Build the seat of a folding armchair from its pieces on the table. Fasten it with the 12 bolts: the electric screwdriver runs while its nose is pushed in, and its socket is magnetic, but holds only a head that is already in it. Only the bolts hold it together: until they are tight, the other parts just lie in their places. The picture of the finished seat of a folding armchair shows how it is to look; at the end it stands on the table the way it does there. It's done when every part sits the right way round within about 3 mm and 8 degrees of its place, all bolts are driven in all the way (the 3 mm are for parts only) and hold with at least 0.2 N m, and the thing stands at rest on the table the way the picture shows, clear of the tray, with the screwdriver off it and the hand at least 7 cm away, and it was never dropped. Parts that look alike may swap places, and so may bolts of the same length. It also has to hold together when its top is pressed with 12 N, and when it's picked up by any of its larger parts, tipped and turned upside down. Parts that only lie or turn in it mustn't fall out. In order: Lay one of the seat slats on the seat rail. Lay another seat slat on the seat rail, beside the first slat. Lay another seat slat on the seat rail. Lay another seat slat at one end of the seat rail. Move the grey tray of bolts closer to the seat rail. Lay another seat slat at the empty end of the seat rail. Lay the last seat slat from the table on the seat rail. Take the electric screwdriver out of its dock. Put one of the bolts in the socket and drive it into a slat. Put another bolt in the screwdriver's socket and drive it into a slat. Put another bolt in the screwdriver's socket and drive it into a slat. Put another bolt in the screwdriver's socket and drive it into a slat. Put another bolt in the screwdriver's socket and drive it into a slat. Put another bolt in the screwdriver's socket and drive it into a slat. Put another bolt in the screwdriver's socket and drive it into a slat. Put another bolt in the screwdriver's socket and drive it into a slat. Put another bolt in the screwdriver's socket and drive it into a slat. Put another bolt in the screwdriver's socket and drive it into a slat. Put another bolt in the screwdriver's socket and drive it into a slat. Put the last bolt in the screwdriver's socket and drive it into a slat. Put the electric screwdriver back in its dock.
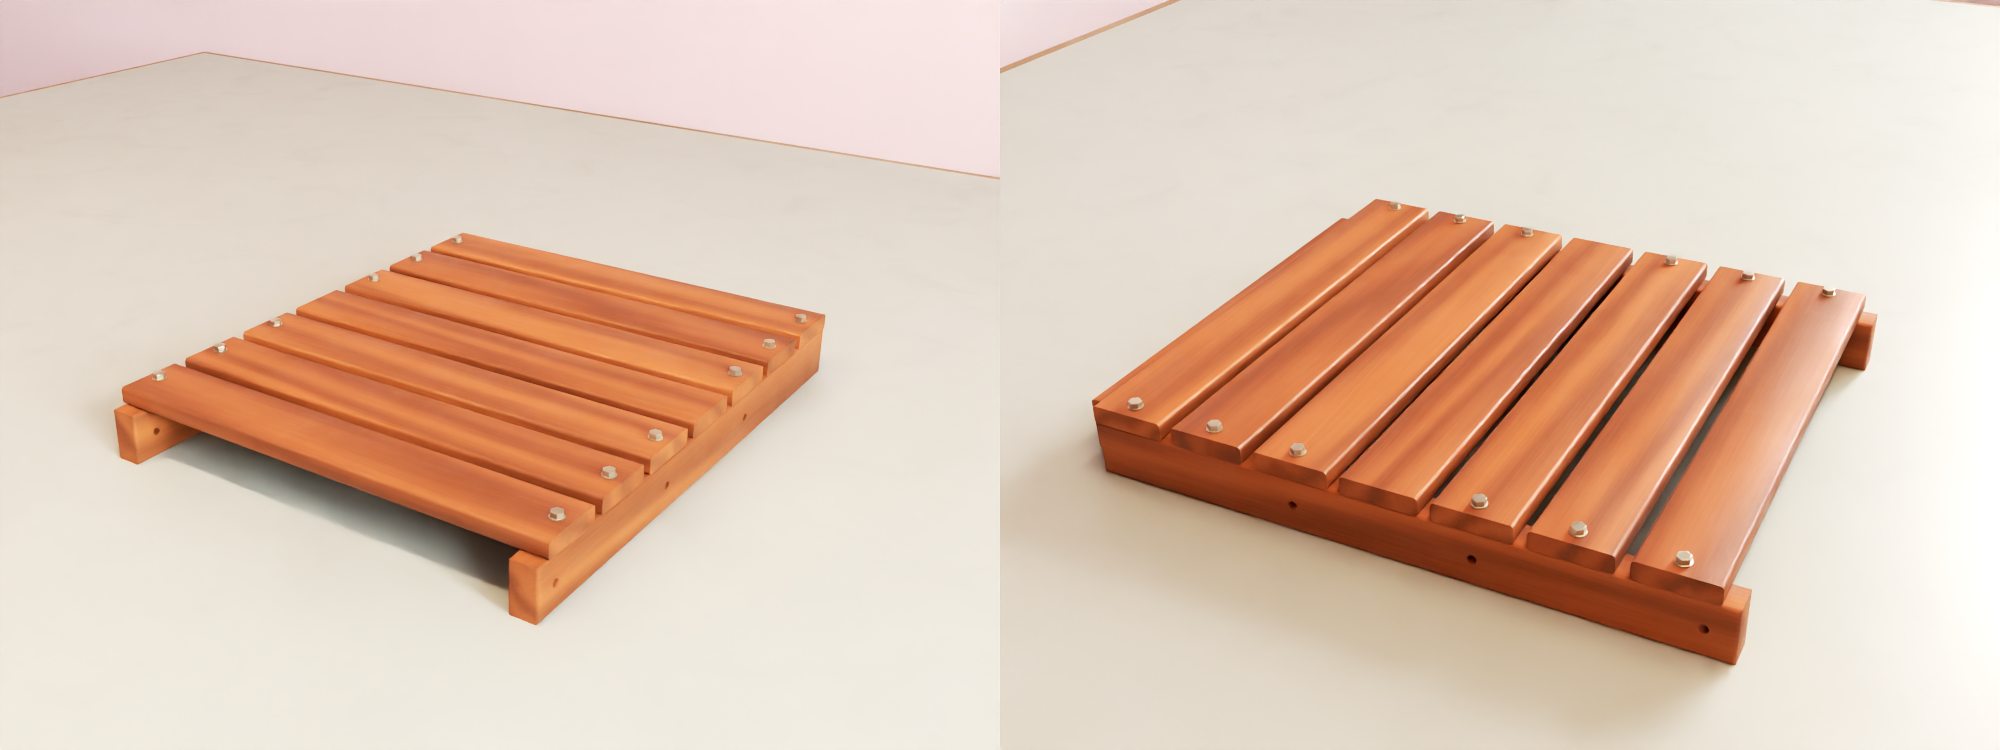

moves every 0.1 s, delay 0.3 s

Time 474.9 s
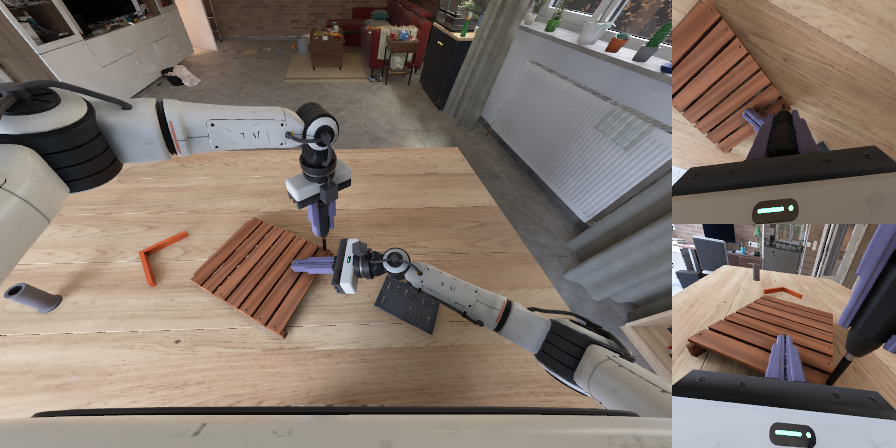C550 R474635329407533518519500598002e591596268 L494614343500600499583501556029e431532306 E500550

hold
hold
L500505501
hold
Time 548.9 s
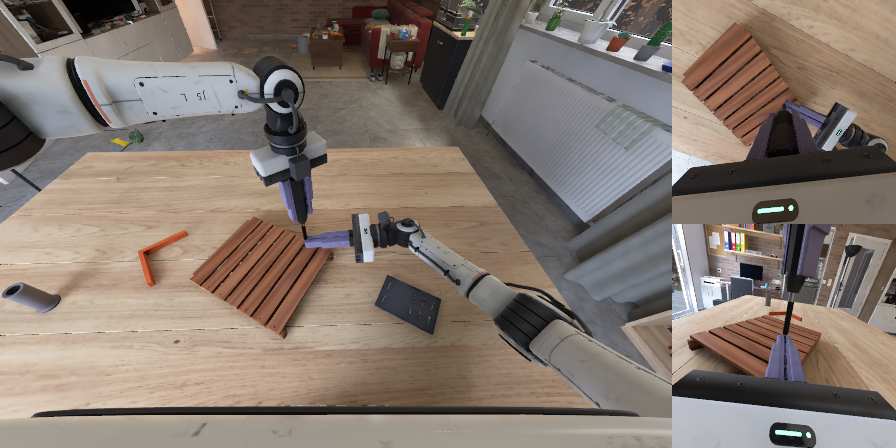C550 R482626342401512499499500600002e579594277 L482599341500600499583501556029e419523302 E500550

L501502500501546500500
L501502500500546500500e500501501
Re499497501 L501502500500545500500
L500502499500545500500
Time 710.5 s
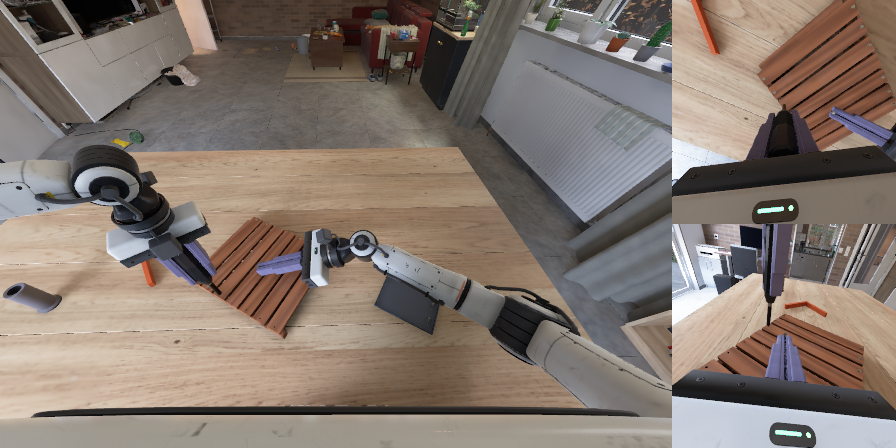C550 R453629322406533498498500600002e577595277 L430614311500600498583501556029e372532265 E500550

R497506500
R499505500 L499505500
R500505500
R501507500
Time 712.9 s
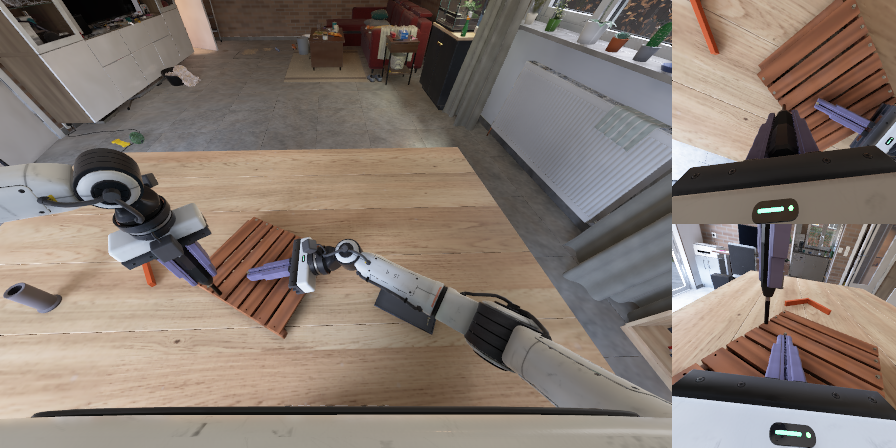C550 R446634323405532499499500600002e567598276 L429615311500600499583501556029e372532265 E500550

hold
L500506500
hold
hold
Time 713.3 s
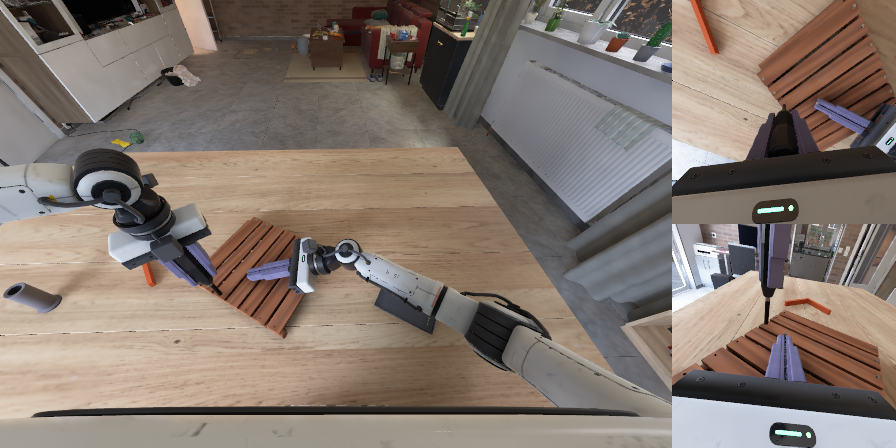C550 R446634323405532499499500600002e567598276 L429615311500600499583501556029e372532265 E500550

hold
hold
hold
hold
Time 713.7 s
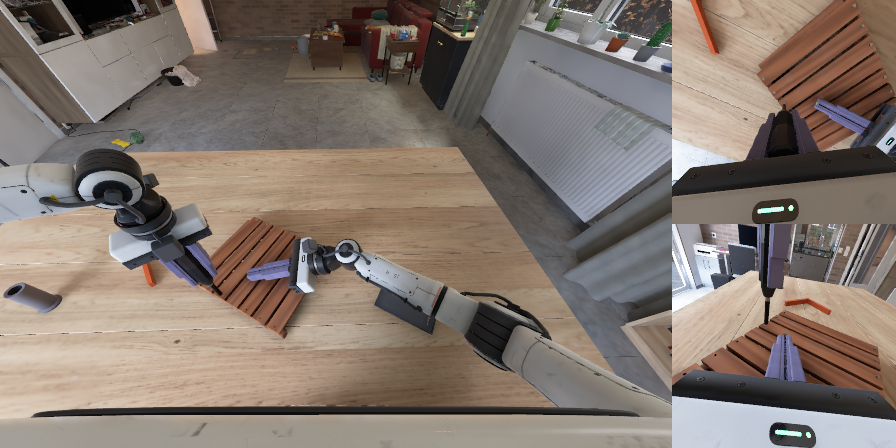C550 R446634323405532499499500600002e567598276 L430615311500600499583501556029e372532266 E500550

hold
hold
hold
hold
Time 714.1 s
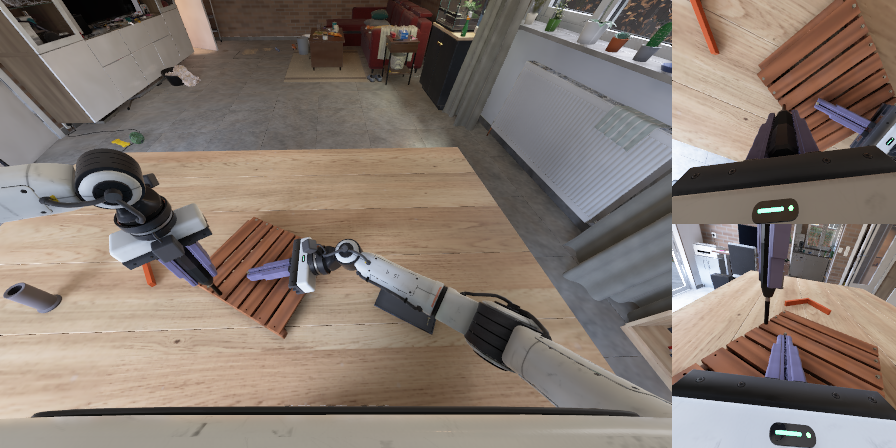C550 R446634323405532499499500600002e567598276 L430615311500600499583501556029e372532266 E500550

hold
L499505500
L499500500
L499495500
L499492500
L501487501
L507480504
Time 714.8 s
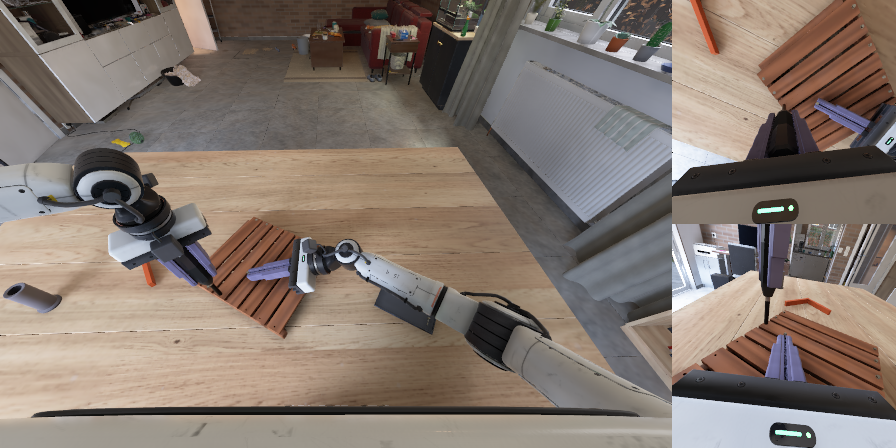C550 R446634322405532499499500600002e567598275 L429614311500600499583501556029e372532265 E500550

R500506500 L513476508
R500501500 L518470512
R501494500500500500500 L524467515
R501484500500500508500 L530473516
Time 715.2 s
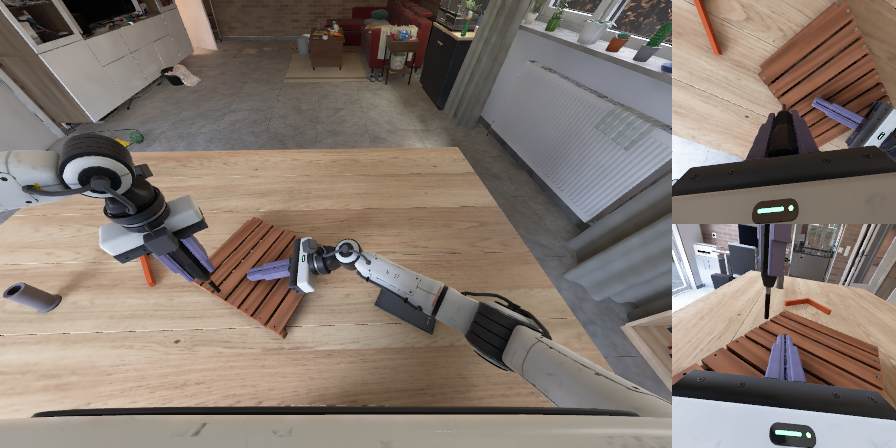C550 R447634322405532499499500600002e567598275 L431609311500600499583500556029e372531265 E500550

R502479500500500515500 L531484515e522486527
R502484499499500515500 L523496511
R502490500499500512500 L513504506
R500496500500500506500 L505505502
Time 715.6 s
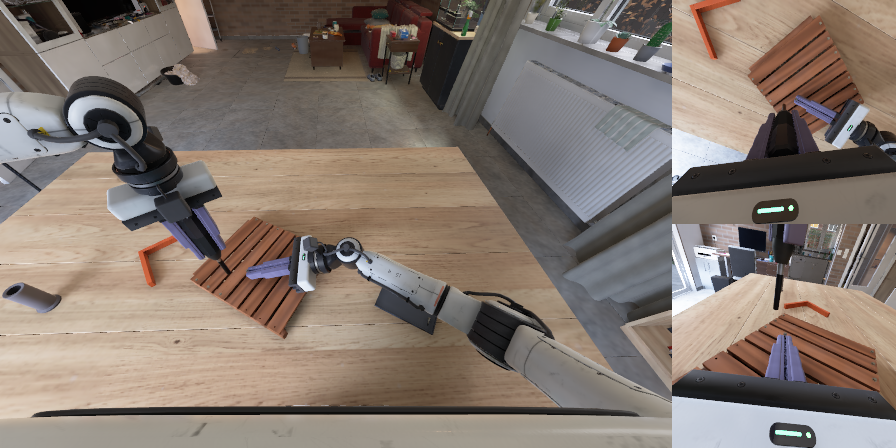C550 R447631322404529499499500600002e568598274 L441596317500600499583501556029e380525275 E500550

R500499500 L501501501
hold
hold
hold
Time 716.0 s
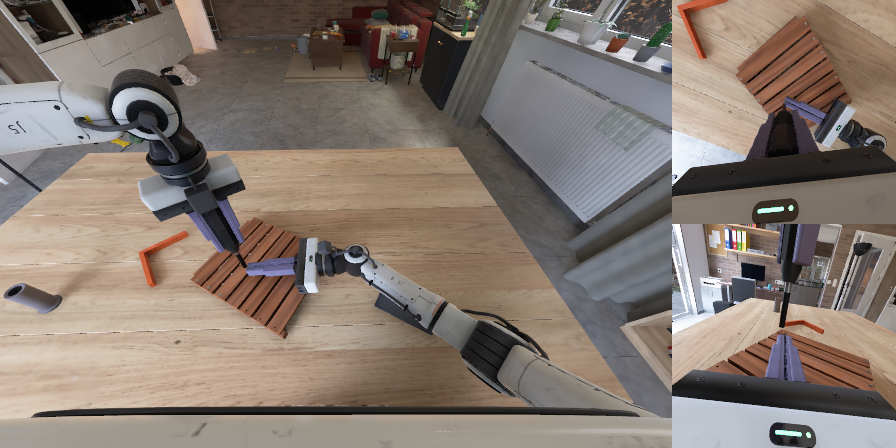C550 R448627322401512499499501600002e565603268 L448597320500600499583501556029e385524281 E500550

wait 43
L500499501
L499501503
L498503505
L499503504
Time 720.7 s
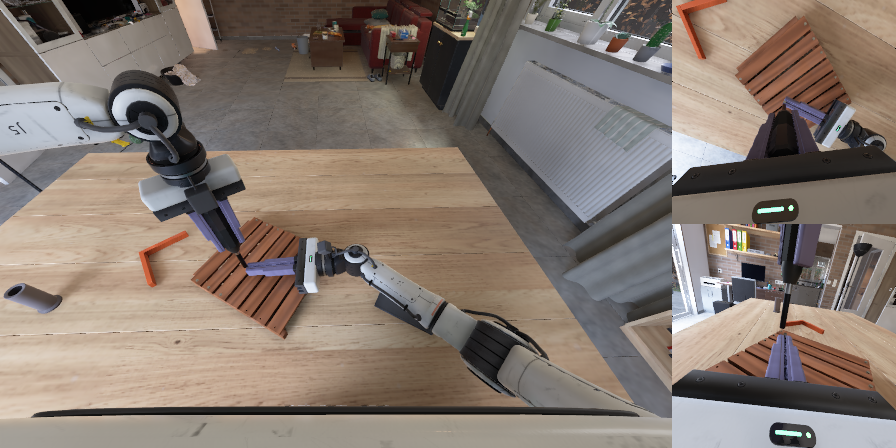C550 R448627322401512499499500600002e565603269 L448597320500600499583501556029e385524281 E500550

L500502501
L500501500
L500501500
L500501500
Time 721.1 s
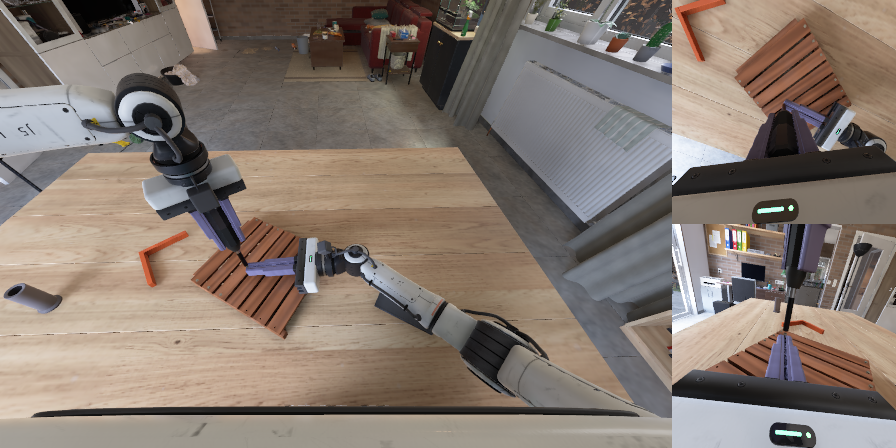C550 R448627322401512499499500600002e565603269 L448598322500600499583501556029e385525281 E500550

L500501499
L501501499
L500501500
R500499500500500501500 L500502500
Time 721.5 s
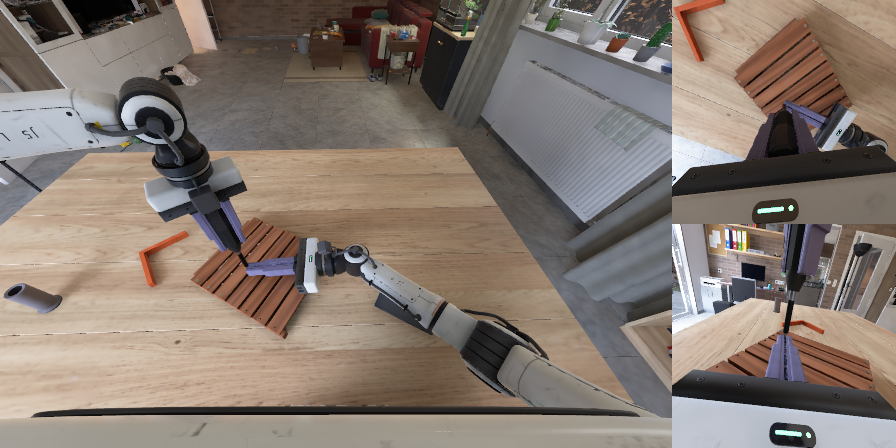C550 R448627322401512499499500600002e565603269 L448599322500600499583501556029e385525281 E500550

L500502500500503500500
L501502500500519500500
L501501500500537500500
L501501500500544500500
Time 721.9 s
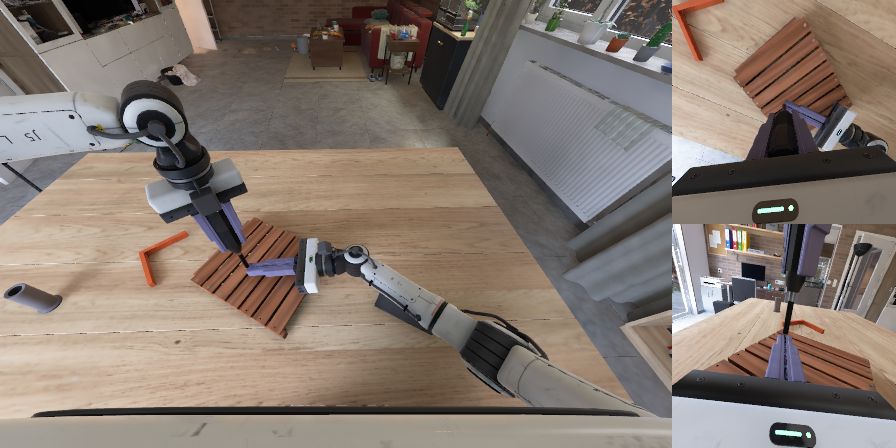C550 R448627322401512499499500600002e565603268 L448600322500600499583501555029e385525281 E500550

L501502500500545500500e500500500
L501502499500545500500
L501501499500545500500
L501501499500545500500
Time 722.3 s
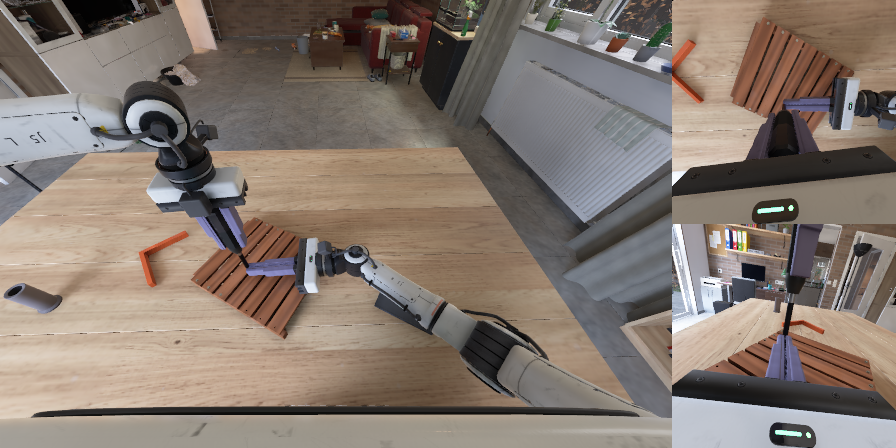C550 R448627322401512499499500600001e565603269 L448600322500600499599501513029e385526282 E500550

L500501499500545500500
L500501499500545500500e500500500
L501501499500545500500
L501501499500544500500
